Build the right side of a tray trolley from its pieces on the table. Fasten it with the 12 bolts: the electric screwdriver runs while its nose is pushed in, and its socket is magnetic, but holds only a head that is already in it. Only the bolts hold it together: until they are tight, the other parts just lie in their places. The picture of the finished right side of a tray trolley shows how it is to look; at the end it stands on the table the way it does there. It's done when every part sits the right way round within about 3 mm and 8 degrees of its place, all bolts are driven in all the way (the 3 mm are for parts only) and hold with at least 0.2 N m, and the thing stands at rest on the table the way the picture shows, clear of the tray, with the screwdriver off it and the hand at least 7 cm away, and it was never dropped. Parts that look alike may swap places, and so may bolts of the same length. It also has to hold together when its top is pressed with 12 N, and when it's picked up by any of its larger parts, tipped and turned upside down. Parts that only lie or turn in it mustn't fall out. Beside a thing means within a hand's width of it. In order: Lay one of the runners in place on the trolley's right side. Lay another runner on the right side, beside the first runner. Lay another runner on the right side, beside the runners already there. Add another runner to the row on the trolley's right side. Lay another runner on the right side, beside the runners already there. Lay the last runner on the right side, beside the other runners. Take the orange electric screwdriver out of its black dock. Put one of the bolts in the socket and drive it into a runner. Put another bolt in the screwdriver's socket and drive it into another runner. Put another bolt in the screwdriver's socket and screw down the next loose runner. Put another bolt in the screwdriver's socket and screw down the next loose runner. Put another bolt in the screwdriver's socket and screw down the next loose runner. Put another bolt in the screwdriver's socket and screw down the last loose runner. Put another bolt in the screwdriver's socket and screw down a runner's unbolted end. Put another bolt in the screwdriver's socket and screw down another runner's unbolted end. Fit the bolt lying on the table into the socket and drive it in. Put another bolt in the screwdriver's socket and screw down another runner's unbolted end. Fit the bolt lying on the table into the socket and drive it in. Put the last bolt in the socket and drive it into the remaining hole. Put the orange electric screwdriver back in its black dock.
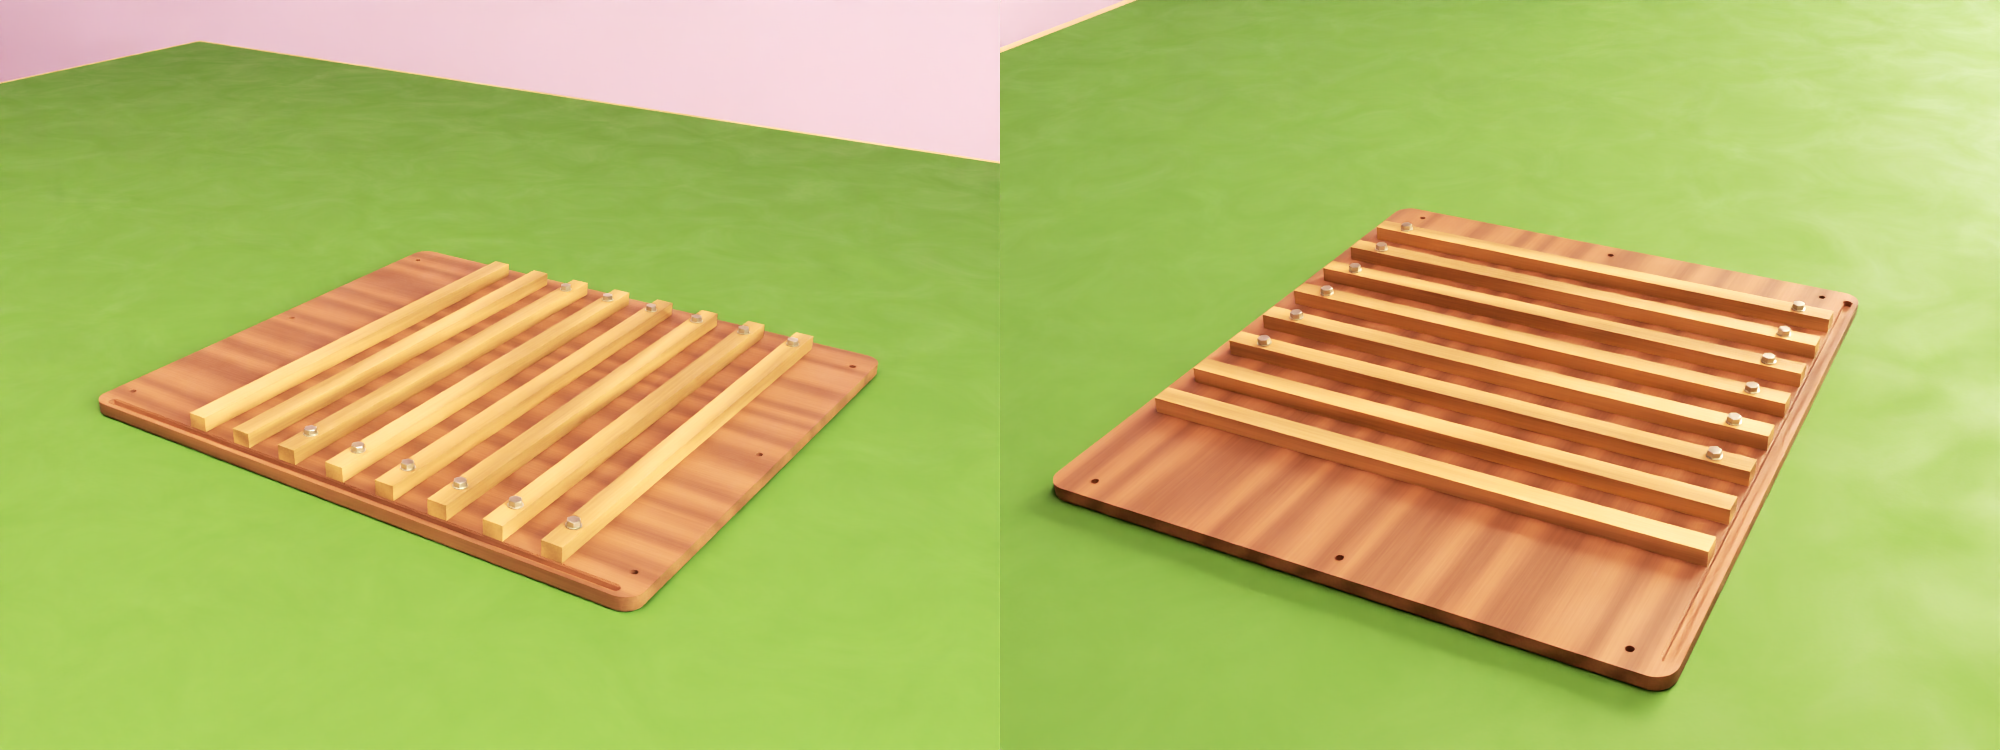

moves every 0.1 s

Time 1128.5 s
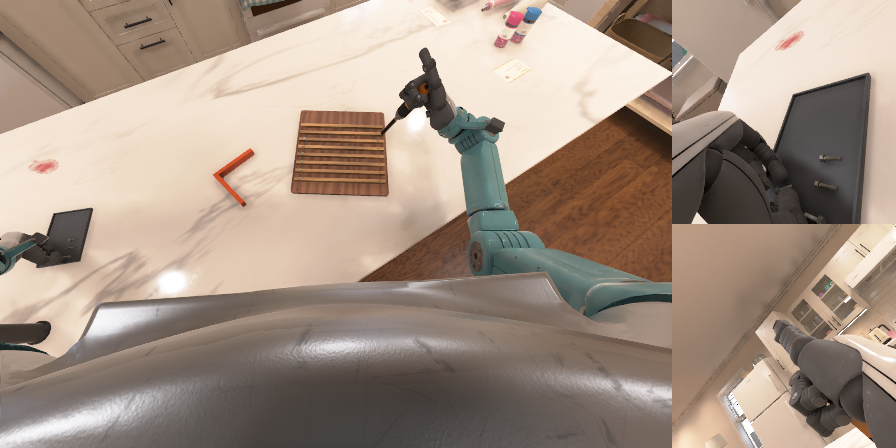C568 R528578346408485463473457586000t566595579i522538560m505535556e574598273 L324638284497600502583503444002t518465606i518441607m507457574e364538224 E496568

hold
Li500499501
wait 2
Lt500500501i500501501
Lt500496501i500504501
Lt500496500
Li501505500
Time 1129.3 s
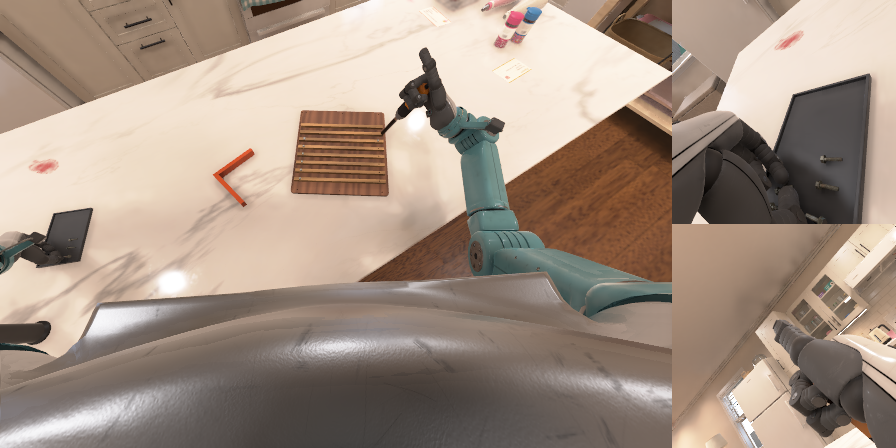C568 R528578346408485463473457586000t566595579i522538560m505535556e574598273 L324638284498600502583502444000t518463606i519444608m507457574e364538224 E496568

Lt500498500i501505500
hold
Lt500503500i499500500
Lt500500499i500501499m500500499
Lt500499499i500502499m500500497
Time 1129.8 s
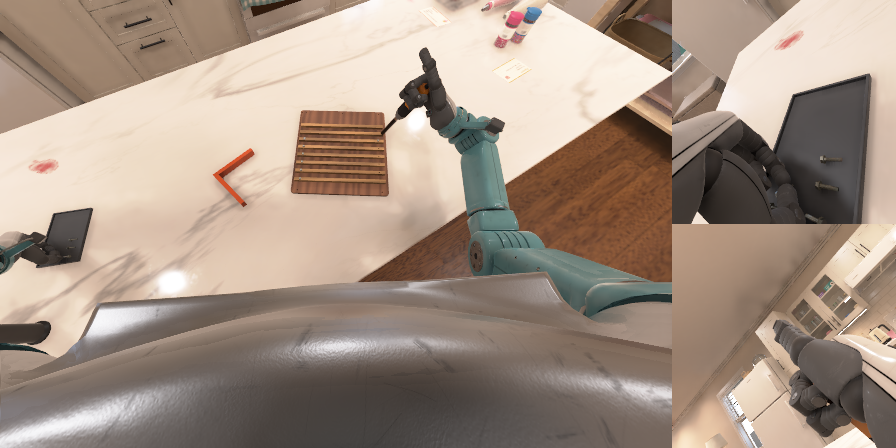C568 R528578346408485463473457586000t566595579i522538560m505535556e574598273 L324638284498600502583502444000t518462606i519448607m507457574e364538224 E496568

L500501499t500497499i500504499
L500498499t500496499m500500497
L500494499t501496498i501504498m500500497
L500490500t501495498i501505498m500500497
L500486500i501505497m500500497
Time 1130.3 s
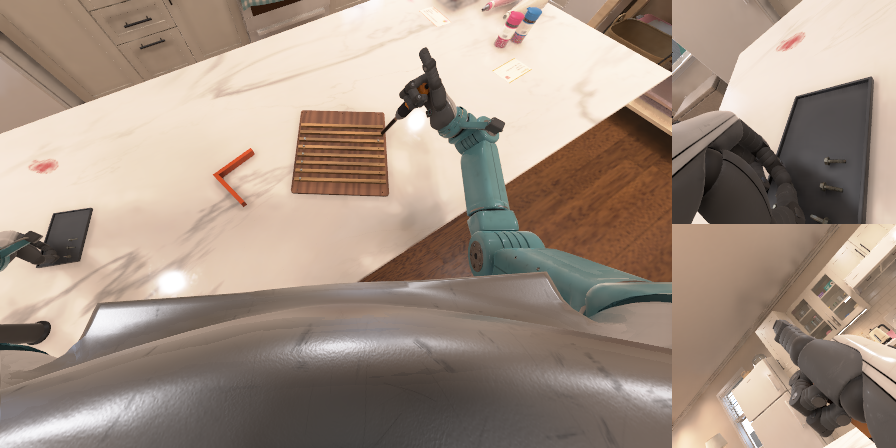C568 R531577346408485464473457586000t566595579i522538560m505535556e576597273 L325635286498600501582502443000t518461606i519449607m507457569e365536223 E496568

L500483500m500500497
L500485500m500500497
L500489500m500500497
L500494500m500500497
Lm500499498
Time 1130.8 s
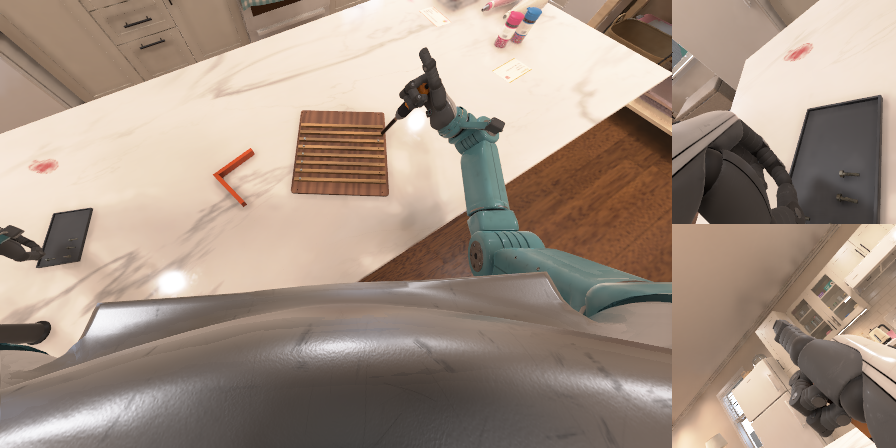C568 R531577346408485464473457586000t566595579i522538560m505535556e575597273 L325628286498600501582502443000t518461606i519449608m507457565e366534219 E496568

Lm500499498
L500500500
Lm500499499
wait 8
Lt500495498
hold
hold
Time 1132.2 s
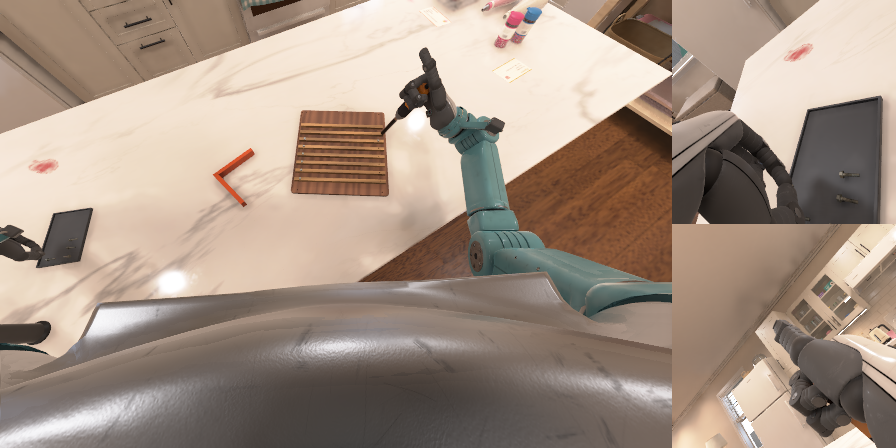C568 R531577346408485464473457586000t566595579i522538560m505535556e575597273 L325628286498600501582502443000t518461606i519449608m507455563e366534219 E496568

hold
Li501505496
hold
L503500500500499500500
L507500500500498500500
L512501500500496500500
L518501501500494500500
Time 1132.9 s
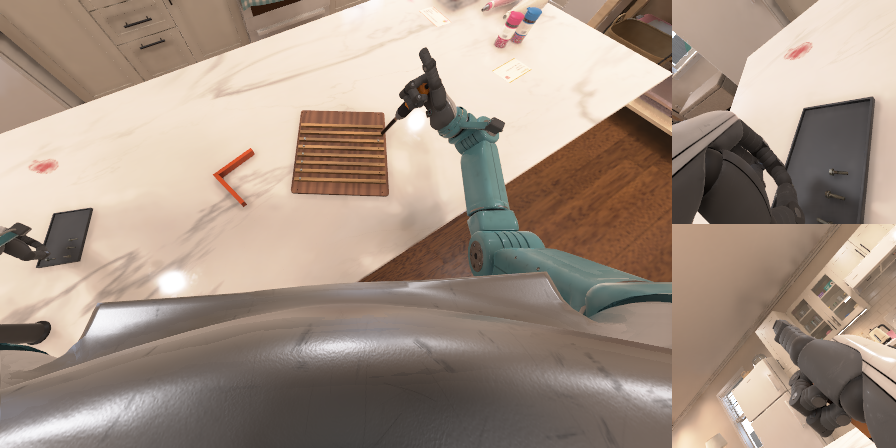C568 R531577346408485464473457586000t566595579i522538560m505535556e575597273 L328628286498600501584502446000t518461606i519449608m507455563e366534218 E496568

L523502501500493500500
L526502501500492501500i501506496
L527502501500491501500
L527502501500491500500
L527502501500491500500
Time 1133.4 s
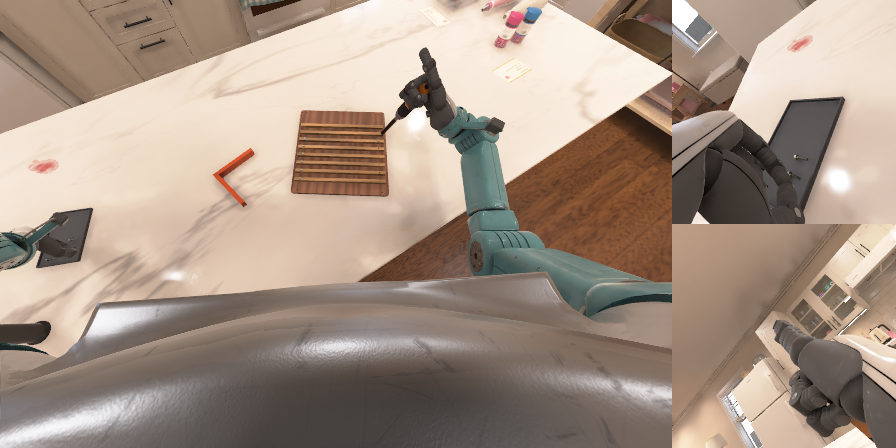C568 R530577346408485464473457586000t566595579i522538560m505535556e575597273 L343629287497600502592503461000t518461606i519449608m507455563e366535220 E496568

L528502502500491501500
L528502502500491501500
L528503502500491500500
L528503501500491500500
L528502501500491501500
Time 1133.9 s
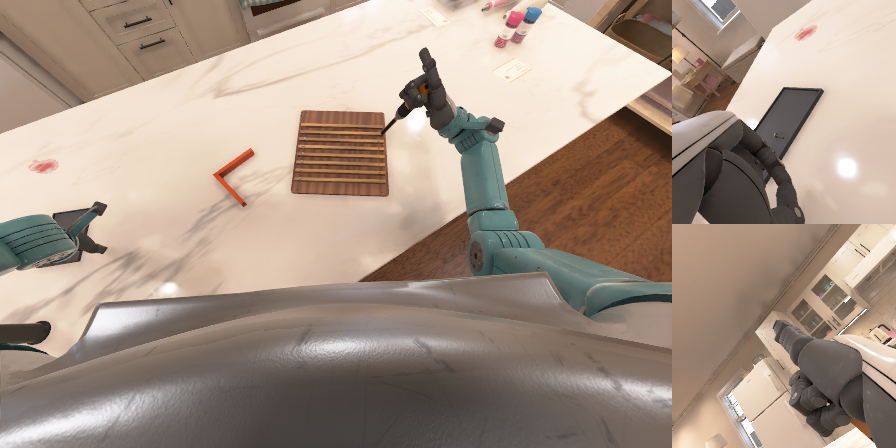C568 R530577346408485464473457586000t566595579i522538560m505535556e575597273 L358630288495600502597505477000t518461606i519449608m507455563e365536228 E496568

L527502501500491501500
L527502501500491500500
L527502502500491500500
L528502502499491501500
L527502501499492501500
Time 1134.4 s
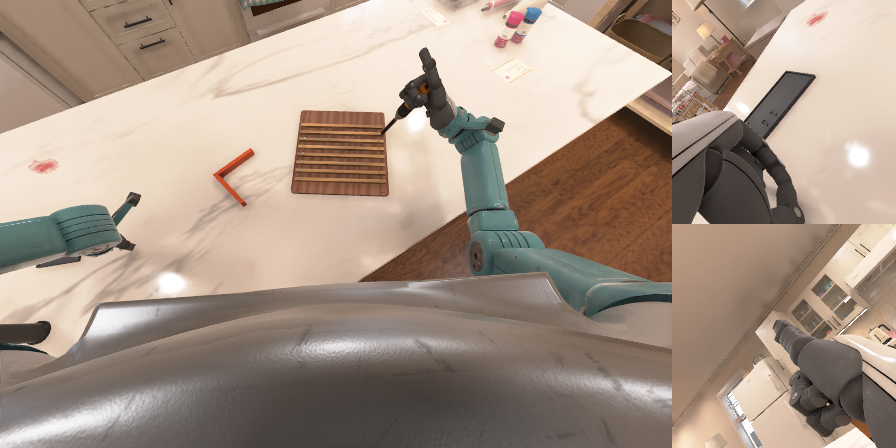C568 R531577346408485464473457586000t566595579i522538560m505535556e575597273 L373631288493600501600507493000t518461606i519449608m507455563e366540240 E496568

L525503502500492500500
L520505501500493500500
L515508500500495500500
L508509500
L504509500499499500500
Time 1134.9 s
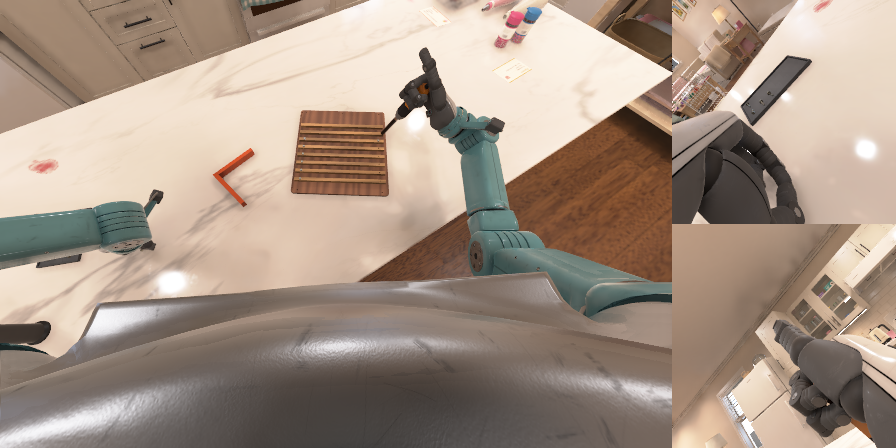C568 R530577346408485464473457586000t566595579i522538560m505535556e575597273 L381634288493600501600507503000t518461606i519449608m507455563e369544250 E496568

L502508500
L500506500
L500504500e500505498
L500502500
hold
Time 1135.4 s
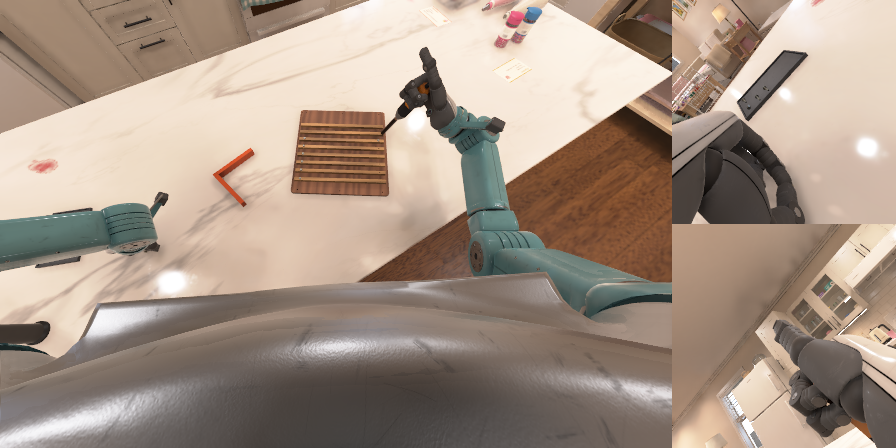C568 R530577346408485464473457586000t566595579i522538560m505535556e576597273 L382637288493600500600507503000t518461606i519449608m507455563e369546251 E496568

L500500500501500500500
hold
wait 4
Lt500497499i501505497
Lt500499500i500502499
Lt500501500i500499500
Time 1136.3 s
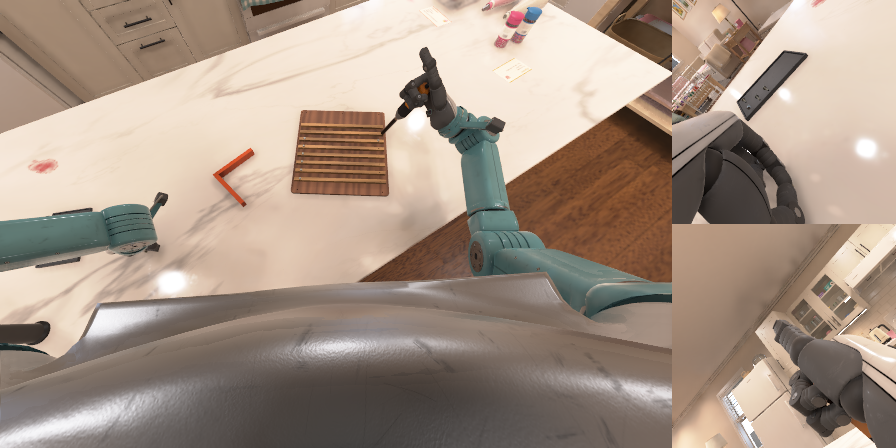C568 R531577346408485464473457586000t566595579i522538560m505535556e575597273 L382637288493600500600507503000t518461606i519449608m507455563e369546251 E496568

Lt500502500i500498500
Lt500503500i500497500
Lt500502500i499496500m500501502
Lt500501500i499496500m500501506
Lt500499500m500502507
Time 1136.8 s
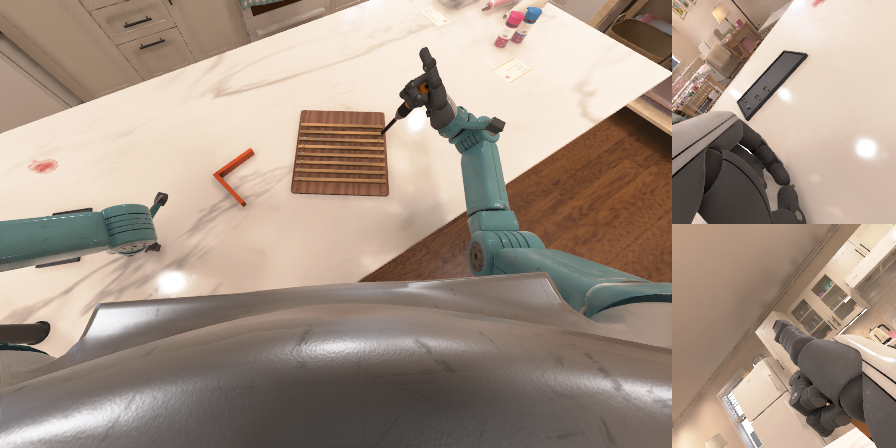C568 R531577346408485464473457586000t566595579i522538560m505535556e575597273 L382637288493600500600507503000t518464606i519444608m507456566e369546251 E496568

Lt500501500i500498500m499501506
Lm499500502
L500499500i500499500m500500502
L500496500m500500502
L500492499i500499500
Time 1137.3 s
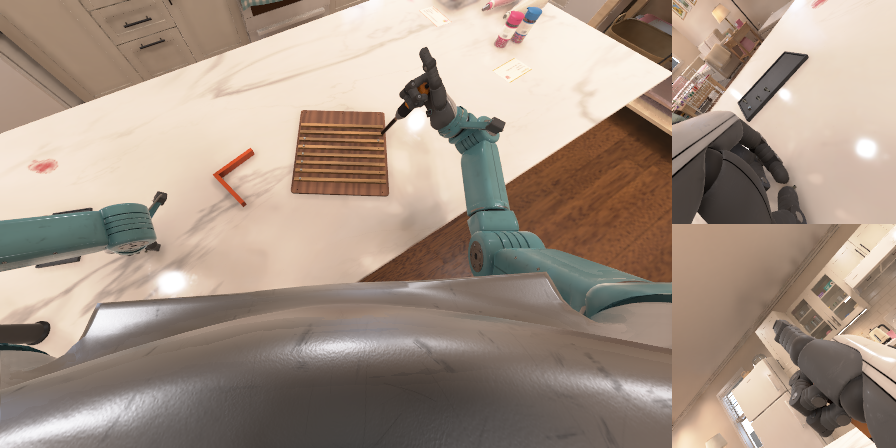C568 R531577346408485464473457586000t566595579i522538560m505535556e576597273 L382636288493600500600507503000t518464606i519442608m506457571e369545251 E496568

L498486496500500498500m500500502
L497481494500500496500t500501500i500498500m500500502
L496480493500500495500
L496483494500500496500m500499502
L498491496
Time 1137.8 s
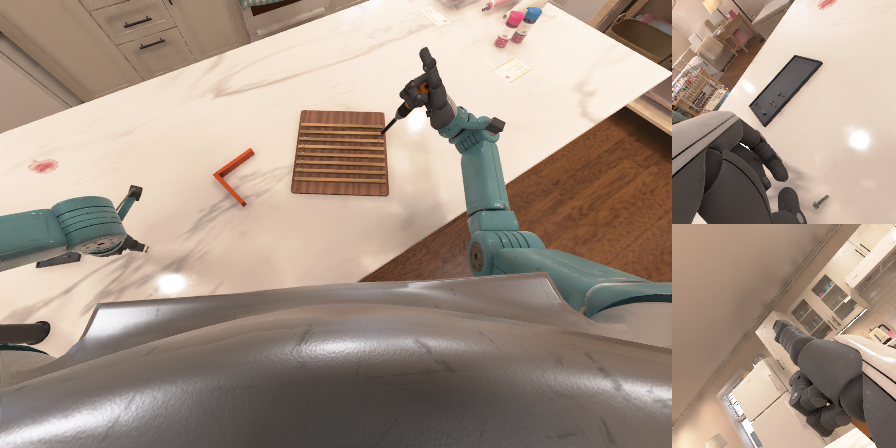C568 R531577346408485464473457586000t566595579i522538560m505535556e575597273 L380627285500600501600500503002t517465606i519440608m506457574e366540241 E496568

L500497499500500499500
hold
hold
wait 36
L500500502499501500500
L501500505498503499500
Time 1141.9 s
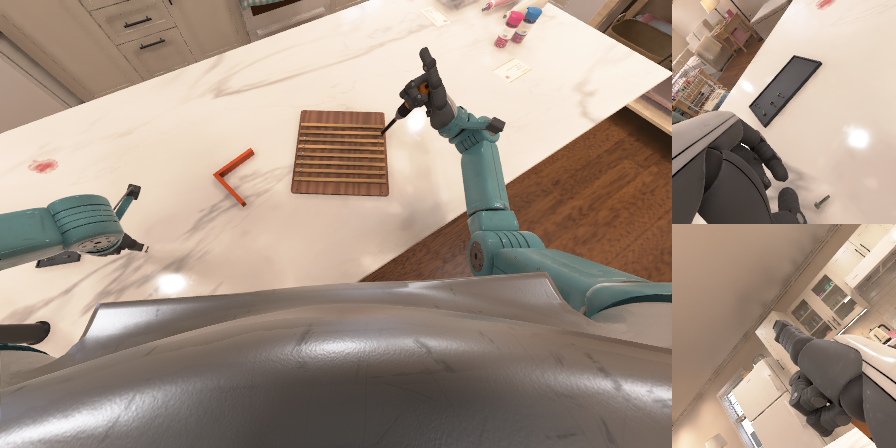C568 R531577346408485464473457586000t566595579i522538560m505535556e575597273 L381627286500600499600500502002t517465606i519440608m506456574e366540240 E496568

L501501507498505498500
L502501509497506498500
L503501511496507497500
L503501513496508497500e501505503
L504501515495510496500
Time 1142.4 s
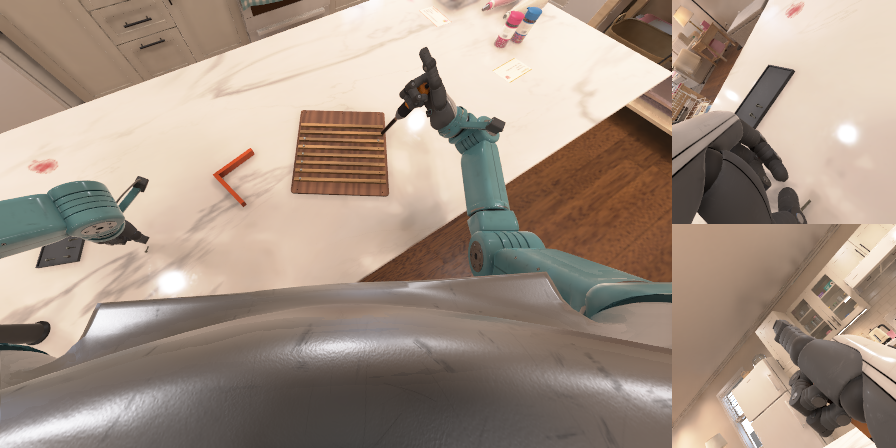C568 R531577346408485464473457586000t566595579i522538560m505535556e575597273 L382627291504600493599495491002t517465606i519440608m506456574e366541243 E496568

L505502515495512495500e502507504
L506501518495513494500
L507501518495513494500e502508505
L507500520495514493500e503510504
L507501520495515492500e503511503
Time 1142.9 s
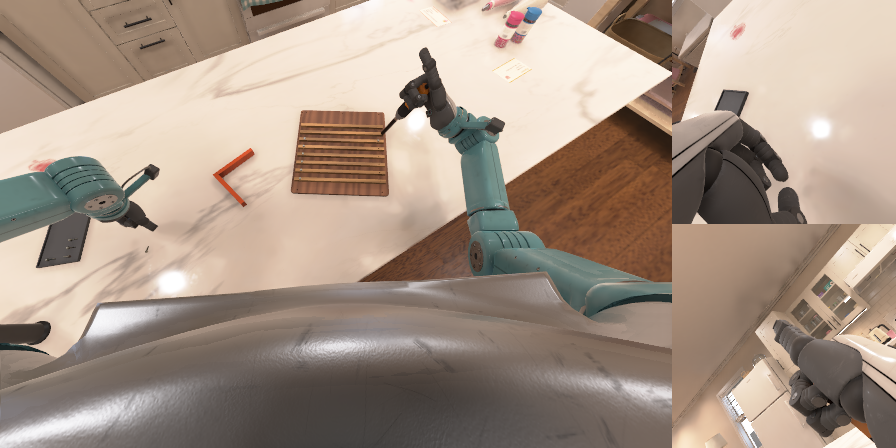C568 R531577346408485464473457586000t566595579i522538560m505535556e575597273 L386628301513597480592481466002t517465606i519440608m506456574e368545245 E496568

L507500521496516492500e503511503
L506500520497517491500e503513502
L505499520497518491500e503513501
L504499519498518490500e503514500
L502498518500517490500e503514497
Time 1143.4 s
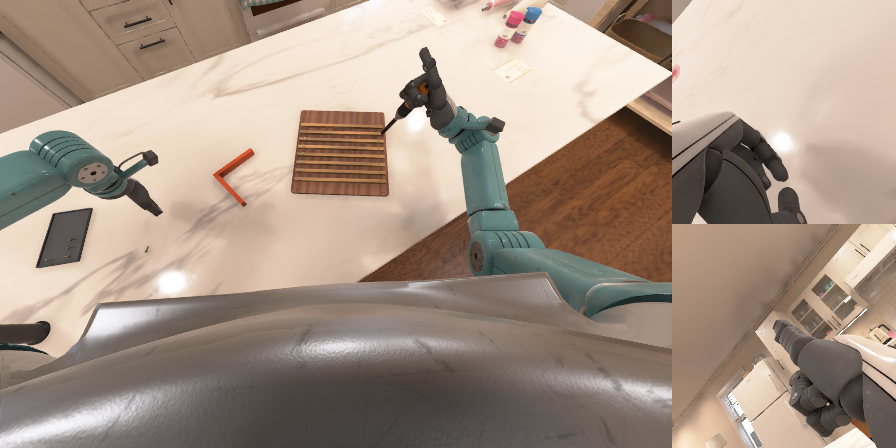C568 R530577346408485464473457586000t566595579i522538560m505535556e575597273 L389628310520593469575465443002t517465606i519440608m506456574e369552247 E496568

L498498516502517490500e504515495
L494498514503517491500e504515493
L490499511504516491500e504515492
L486499509505515492500e504515490
L481499506507514493500e504514488
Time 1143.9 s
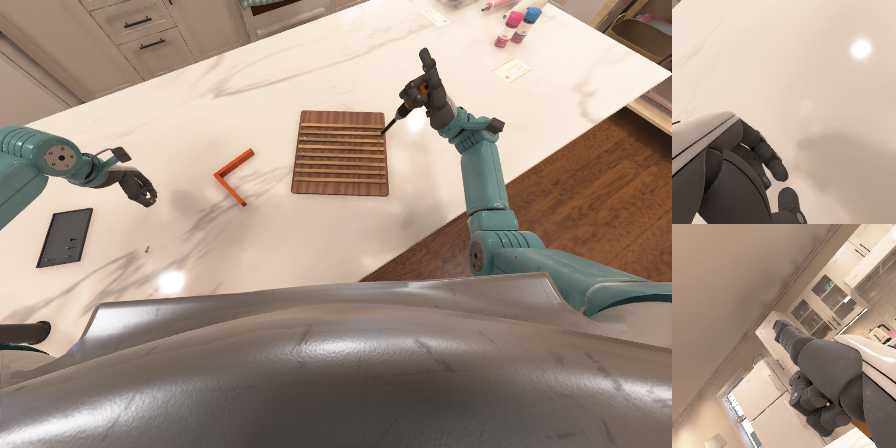C568 R531577346408485464473457586000t566595579i522538560m505535556e575597273 L385627318527591467545458421002t517465606i519440608m506456574e372560243 E496568

L476499502508513494500e504514486
L472500498508512496500e504513484
L468501494509510498500e503512483
L464501490510508499500e504510481
L462501486510507501500e504509481
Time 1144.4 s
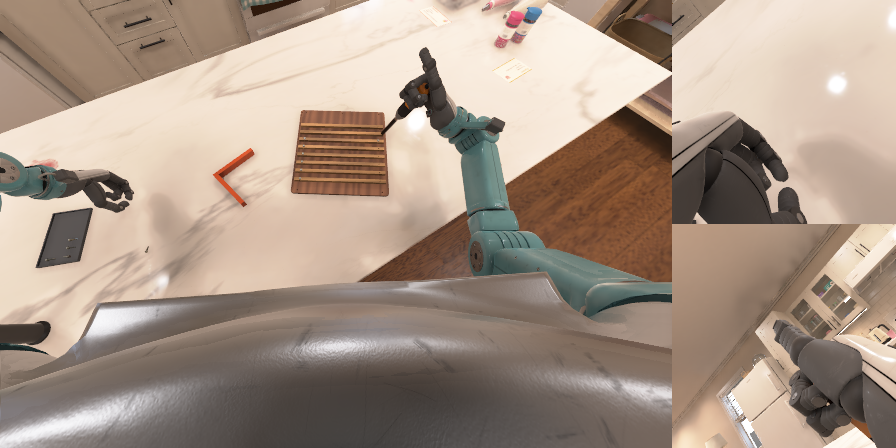C568 R531577346408485464473457586000t566595579i522538560m505535556e576597273 L370627316527593476527469409002t517465606i519440608m506456575e374567234 E496568

L460501482509506503500e504508481
L459502479508505504500e503507481
L458501476508504505500
L459500473507502506500e504503481
L461500472506501507500
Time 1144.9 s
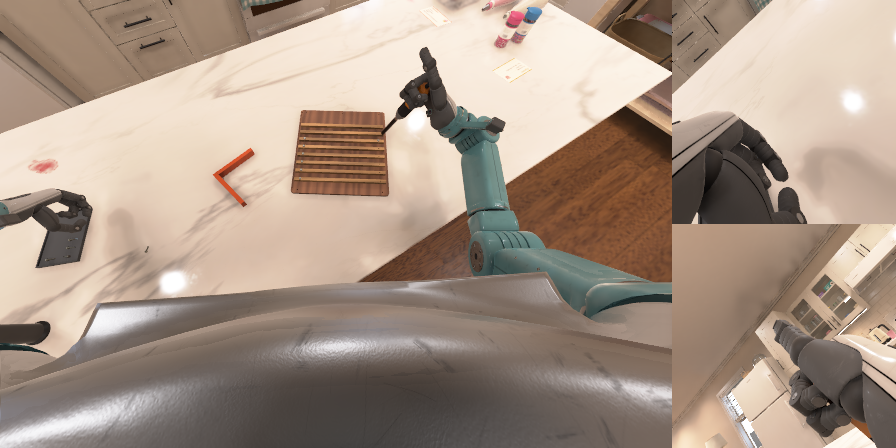C568 R531577346408485464473457586000t566595579i522538560m505535556e576597273 L345627303518598491521487403002t517465606i519440608m506456575e375570224 E496568

L464500471506501507500
L467499471505501507500
L469498473503500507500
L473498475502500507500
L478498477502500506500
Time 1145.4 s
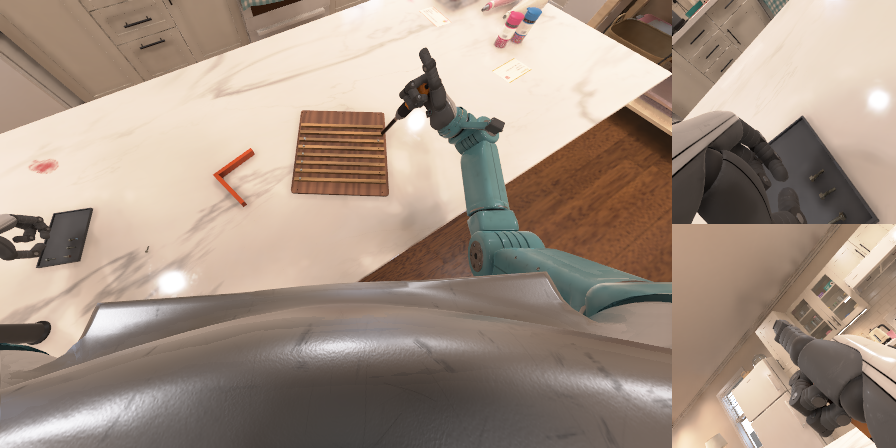C568 R531577346408485464473457586000t566595579i522538560m505535556e575597273 L328627289505600498521497402002t517465606i519440608m506456575e377570216 E496568

L482498481502500505500
L486498485501500504500
L491499490500500503500
L495499495
hold
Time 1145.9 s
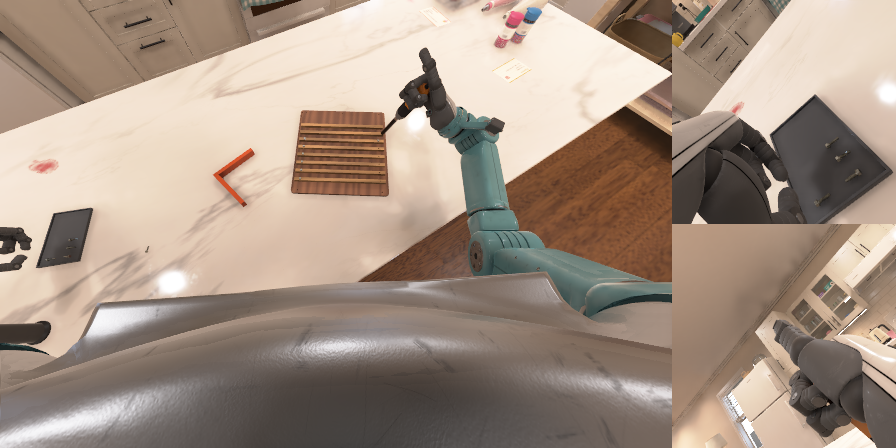C568 R528578346408485463473457586000t566595579i522538560m505535556e574598273 L321627281500600500522500403002t517465606i519440608m506456575e377571211 E496568

L500500500
hold
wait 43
L502504499500499500500i500501500
L505509498t500498500i500502500
L508515498500499500500i500502499m500500499
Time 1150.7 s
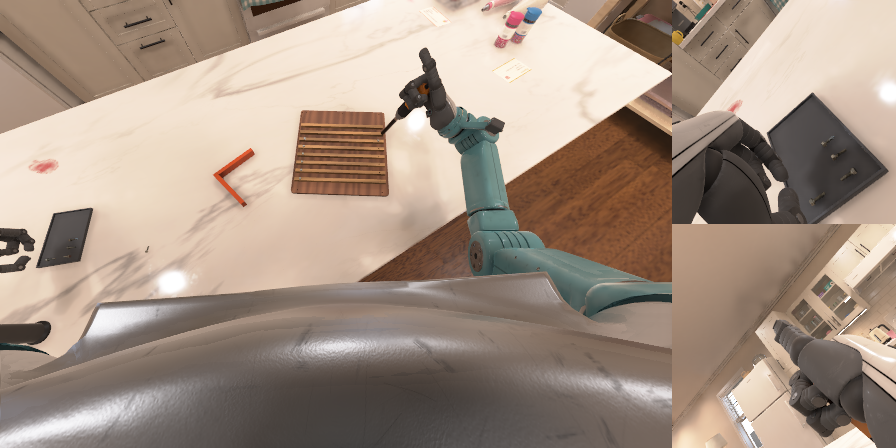C568 R531577346408485464473457586000t566595579i522538560m505535556e575597273 L323628283500600500522500403002t517465606i519440608m506456575e379571212 E496568

L508518498500498500500t500496498i500503498m500500497
L505517499t501495497i501505497
L502513500t501496498m500500497
L501509500m500500497
L501505500t500498500m500500497
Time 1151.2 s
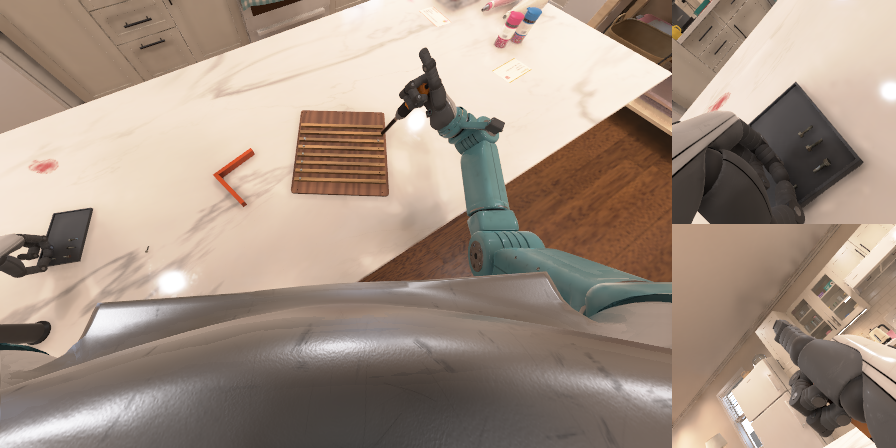C568 R530577346408485464473457586000t566595579i522538560m505535556e575597273 L326636282500600500524500403000t518460604i519446605m506456571e381575212 E496568

L500502501t499504503i499497503m500500502
L499501503m500500502
L498501505m500499503
L498502505m500500502
L499503504t500502501
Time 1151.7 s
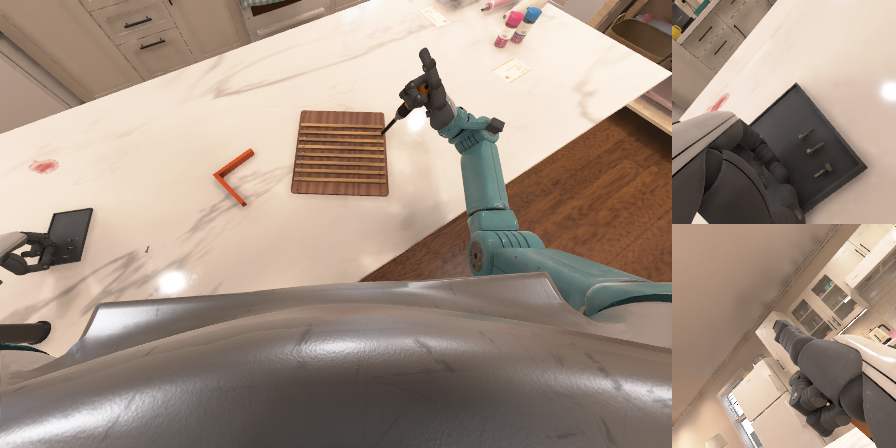C568 R528578346408485463473457586000t566595579i522538560m505535556e574598273 L324637282500600500525500403000t518462605i519443608m507456572e379576213 E496568

L499504503t500503502m500500502
L499504502
L499505501m500500501
L500505500500500500500
hold
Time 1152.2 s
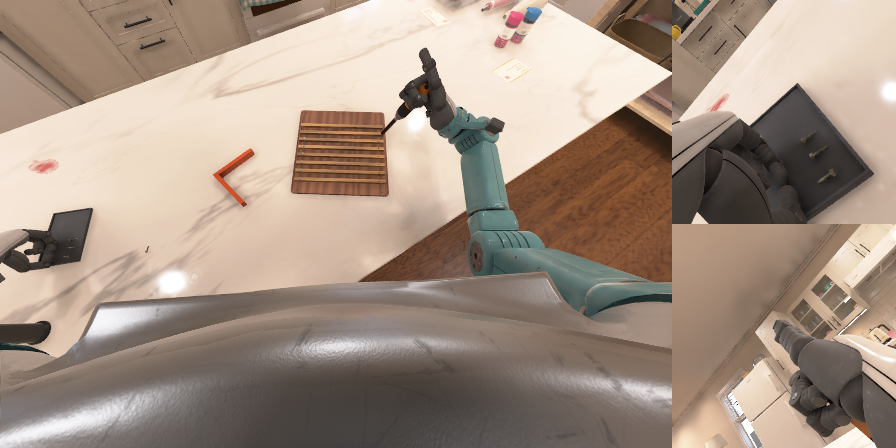C568 R528578346408485463473457586000t566595579i522538560m505535556e574598273 L323638284500600500525500403000t518464606i519443608m507456574e379576214 E496568

hold
Li500499500
hold
Lt500500501i500501500
Lt500496500i500505500
hold
Lt500496500i501505500
Lt500497500
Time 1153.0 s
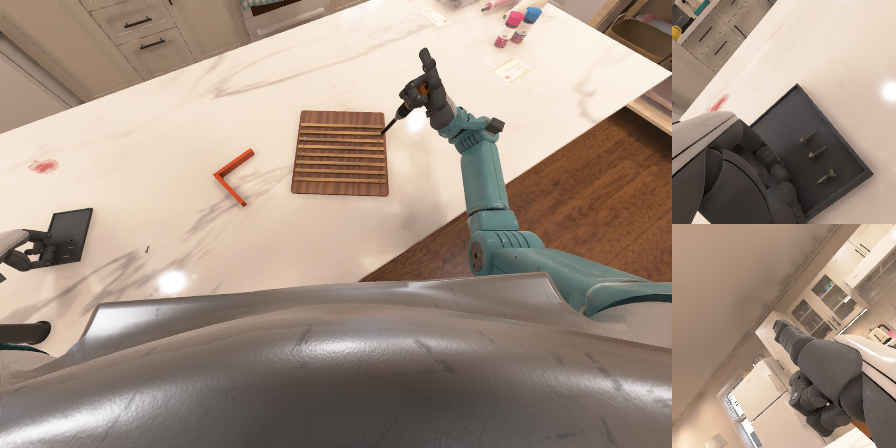C568 R528578346408485463473457586000t566595579i522538560m505535556e574598273 L323638284500600500525500403000t518460606i519447607m507456574e379576214 E496568

Lt500499500i500500501
Lt500499499i500502499m500500499
Lt500496498i500504498m500500497
Lt501495497i501506497
Lm500500497
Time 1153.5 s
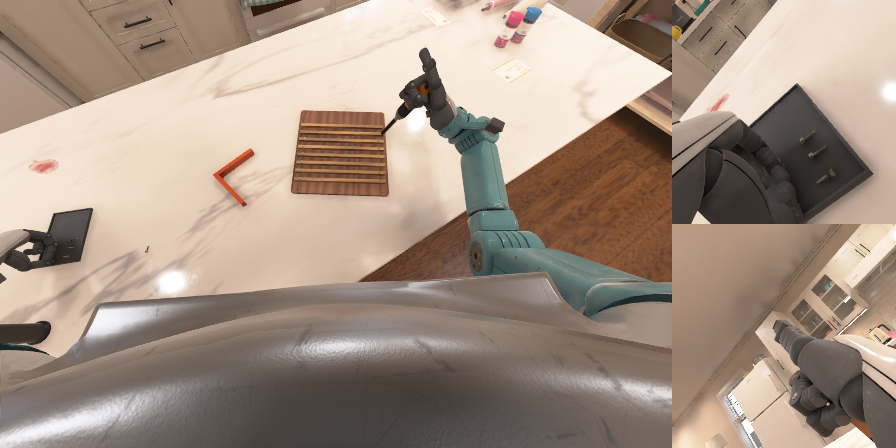C568 R528578346408485463473457586000t566595579i522538560m505535556e574598273 L323638284500600500525500403000t518459606i519448607m507456571e379576214 E496568

Lm500500497
L500501499m500500497
L500499499m500500497
L500495499m500500497
L500490500m500500497
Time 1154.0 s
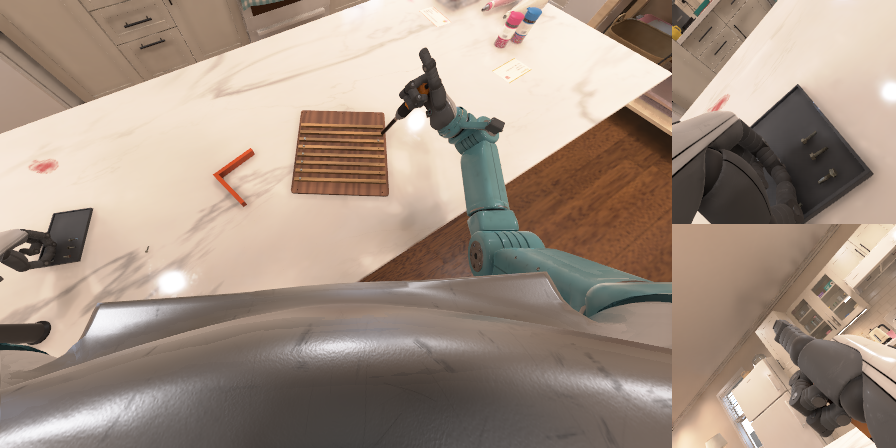C568 R531577346408485464473457586000t566595579i522538560m505535556e576597273 L325636286500600500524500403000t518459606i519449607m507456567e380575215 E496568

L500485500t501495497m500500497
L500483500m500500497
L500485500
L500489500m500499498
L500494500
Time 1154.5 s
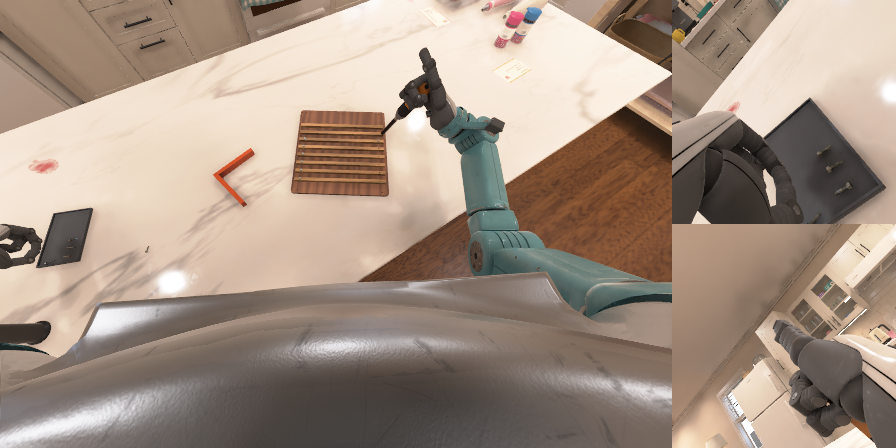C568 R531577346408485464473457586000t566595579i522538560m505535556e575597273 L325629286500600500524500403000t518459606i519449607m507456564e379572213 E496568

hold
hold
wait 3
L498498498t501496498i501503498m500500501
L495496496500501500500t500498499i500501500m500501505
L494496494t500506501i499493501m499501509
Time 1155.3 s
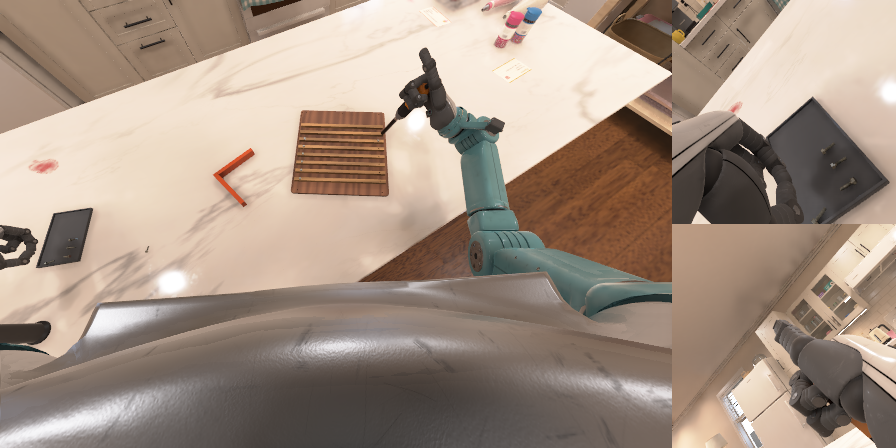C568 R531577346408485464473457586000t566595579i522538560m505535556e575597273 L324627285500600500523500403000t518459606i519448607m507456566e378571213 E496568

L494496494500501500500t500507501i499492501m499499508
L496497496i499493500m500500503
Lt500503500m500500502
Lm500500502
Lm500500502
Lm500500502
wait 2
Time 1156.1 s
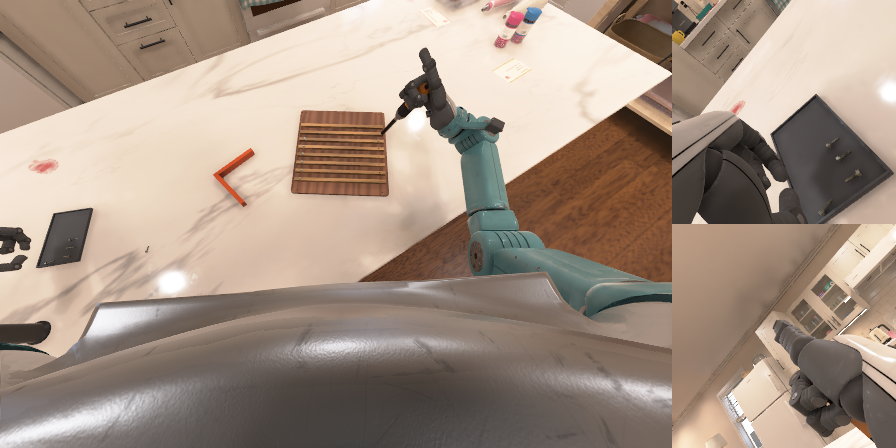C568 R531577346408485464473457586000t566595579i522538560m505535556e575597273 L322626283500600500523500403003t518466606i518440608m506456574e378571213 E496568

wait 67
L500500499501499500500
L500500498501497500500
L500500497500493500500
L500500496500488500500
L500500495500486500500
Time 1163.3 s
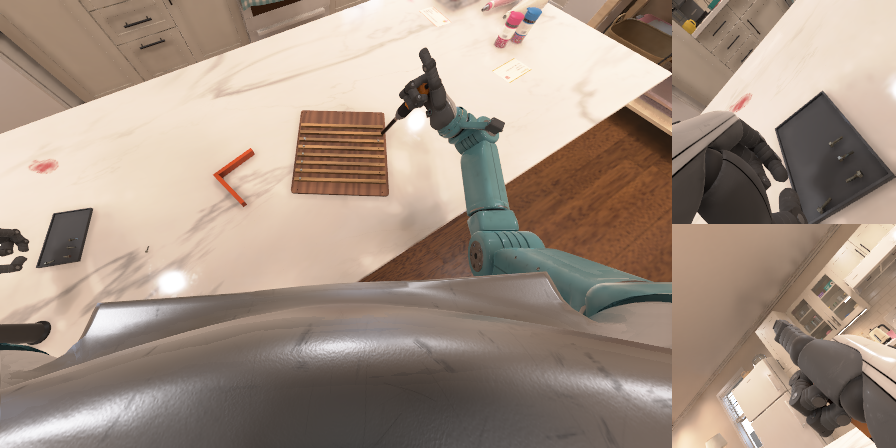C568 R531577346408485464473457586000t566595579i522538560m505535556e575597273 L322626282500600500533500405003t518466606i518440608m506456574e379572210 E496568

L501500495500486500500e504500488
L501500496500488500500
L500500496500491500500
L500500498500495500500
hold
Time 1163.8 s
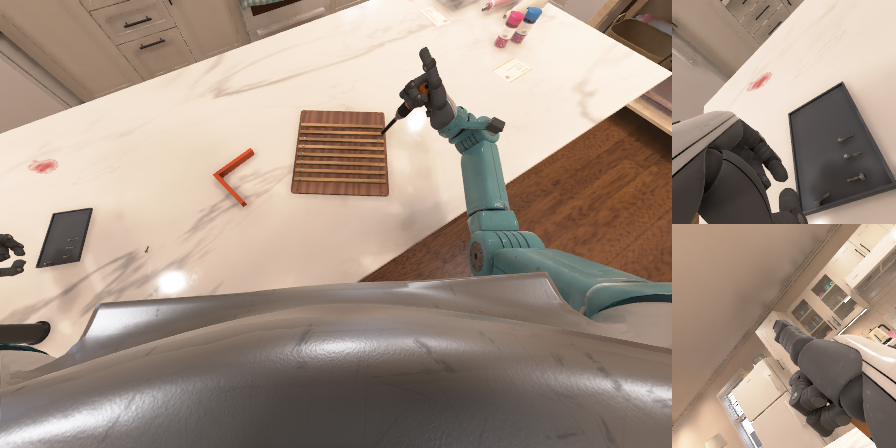C568 R531577346408485464473457586000t566595579i522538560m505535556e575597273 L322626280500600500550500413003t518466606i518440608m506456574e381572206 E496568

L500500500
hold
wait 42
L501502500t500499500i500501500
L503507500500499500500t500497499i500503499m500500499
L506512501500498500500t501495498i501504498m500500497
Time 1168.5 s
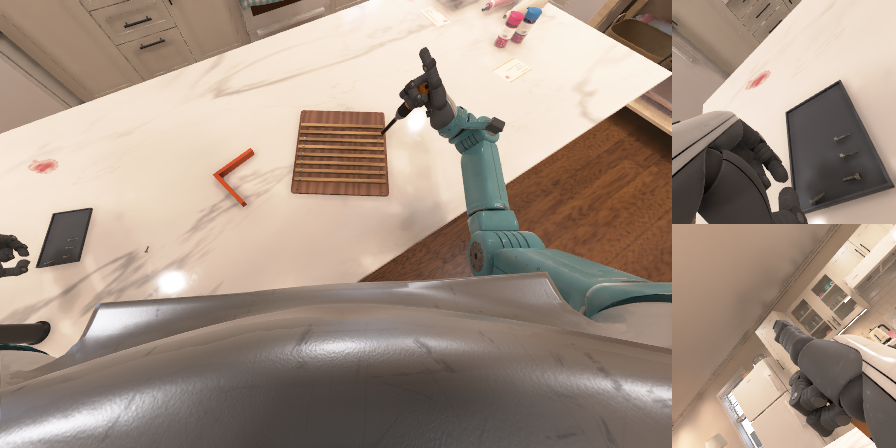C568 R531577346408485464473457586000t566595579i522538560m505535556e575597273 L323628280500600500551500414001t518464606i518441607m506456573e382572206 E496568

L508517501500498500500t500495497i501505497
L507519500500498500500i501504498m500500497
L504515500t500498499m500500497
L502510500t500498500m500500497
L500506500t500503503i499497503m500500502
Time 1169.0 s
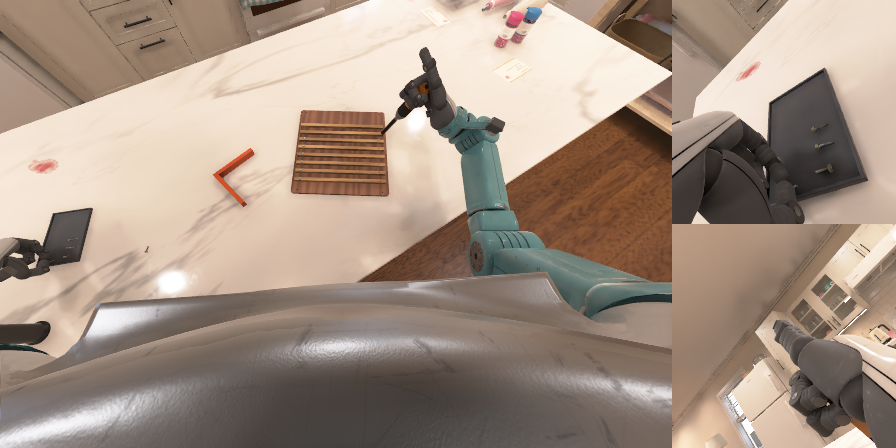C568 R531577346408485464473457586000t566595579i522538560m505535556e576597273 L326635280500600500553500415000t518460604i519446605m506456569e384576206 E496568

L499504501m500499503
L499502503
L498501503t500502501m500500502
L497502504t500502501m500500502
L497503504
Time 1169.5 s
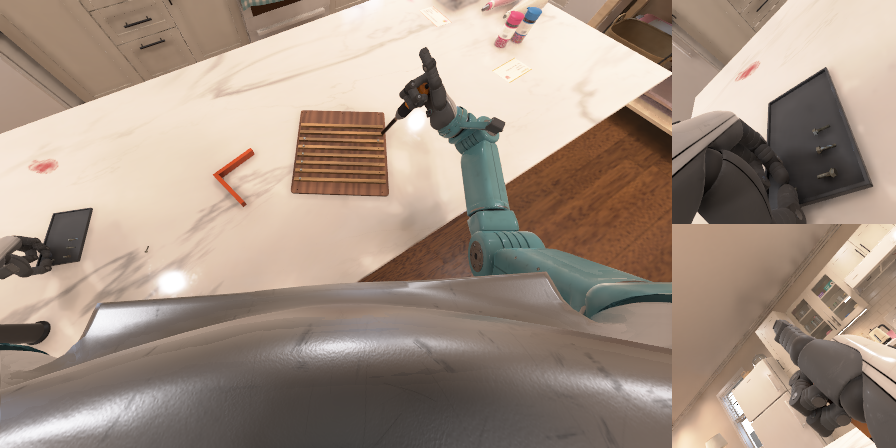C568 R528578346408485463473457586000t566595579i522538560m505535556e574598273 L323637280500600500553500415000t518463606i518443608m506456573e383577206 E496568

L498503504m500500502
L498503503m500501501
Lt499501501
L499503500
Lt499501501
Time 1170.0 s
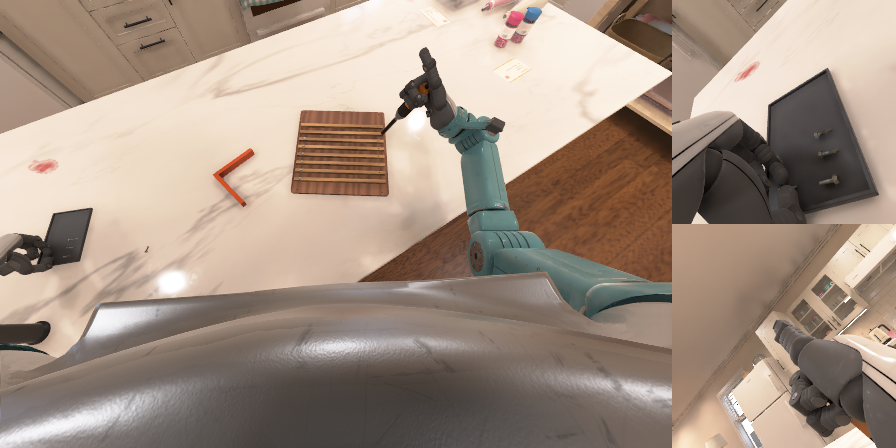C568 R528578346408485463473457586000t566595579i522538560m505535556e574599273 L323638281500600500554500416000t518463606i518443608m507457574e382578208 E496568

hold
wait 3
Lt500496501i501505500
hold
Lt500496500i501505499
Lt500496500i500503500
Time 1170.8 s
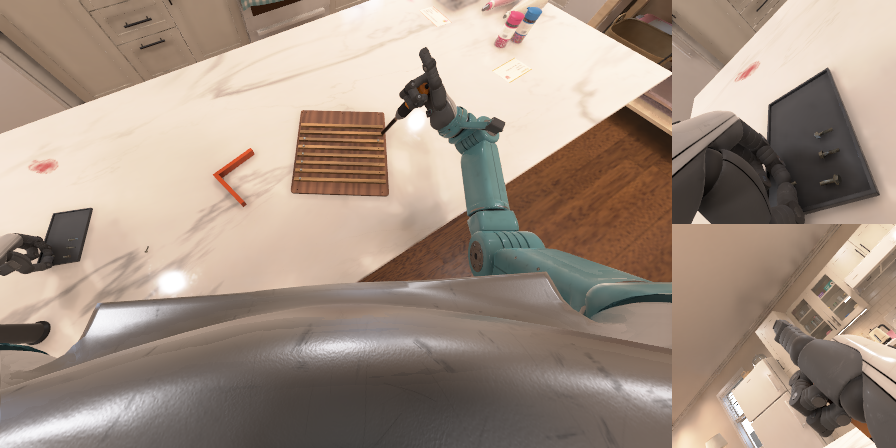C568 R530577346408485464473457586000t566595579i522538560m505535556e575597273 L324637284500600500553500415000t518460607i519447608m507457574e383576210 E496568

Lt500500499i500501499
Lt500498498i500503498m500500498
Lm500500497
Lt501497498i501504498m500500497
Lm500500497
